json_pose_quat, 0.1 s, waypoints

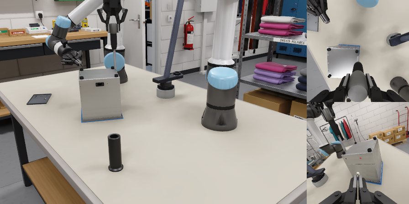R 378 -247 956, -9 96 -27, 95 0 -32, 2. L 300 -13 1145, 2 1 -100, -93 36 -1, 34. Camera 964 1124 1275, -58 -74 -35, -79 62 0
{"right": {"position": [0.378, -0.247, 0.956], "rotation": [0.511, -0.628, -0.490, -0.323], "gripper": 0.002}, "left": {"position": [0.300, -0.013, 1.145], "rotation": [0.011, -0.565, 0.825, 0.001], "gripper": 0.034}}

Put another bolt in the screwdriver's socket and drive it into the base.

{"right": {"position": [0.377, -0.247, 0.956], "rotation": [0.513, -0.628, -0.488, -0.323], "gripper": 0.000}, "left": {"position": [0.299, -0.014, 1.141], "rotation": [0.006, -0.565, 0.825, -0.002], "gripper": 0.024}}
